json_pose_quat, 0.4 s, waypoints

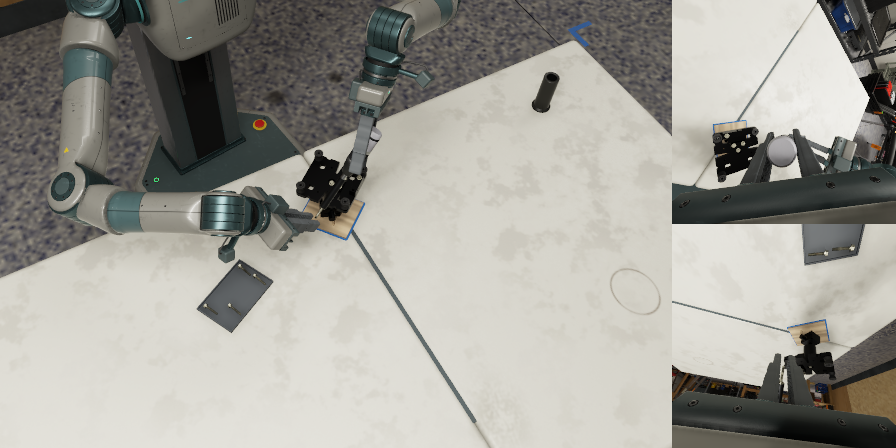R 699 -119 938, 0 68 -74, -100 -1 -1, 12. L 705 -5 1054, 29 -45 -85, 52 -67 53, 33. Base. Camera 1322 -527 2128, -42 32 -85, 59 81 1
{"right": {"position": [0.699, -0.119, 0.938], "rotation": [0.259, -0.665, 0.653, 0.255], "gripper": 0.012}, "left": {"position": [0.705, -0.005, 1.054], "rotation": [0.268, 0.912, 0.303, 0.069], "gripper": 0.033}, "base": [0.000, 0.000, 0.000]}

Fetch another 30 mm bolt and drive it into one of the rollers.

{"right": {"position": [0.697, -0.187, 0.893], "rotation": [0.216, -0.853, 0.456, 0.130], "gripper": 0.015}, "left": {"position": [0.685, 0.010, 1.077], "rotation": [0.105, 0.979, 0.082, 0.153], "gripper": 0.018}}
